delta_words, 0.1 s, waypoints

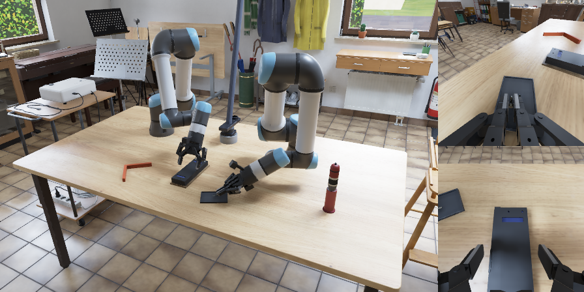R -156 758 1367, -26 82 -51, -89 0 46, 85. L -1 777 1175, -86 50 -9, -11 0 99, 8. Camera 819, -1 44 90, 100 2 0

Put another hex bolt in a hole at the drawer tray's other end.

R down 14 tipaway 0 L left 3 up 21 tipaway 0 close 1
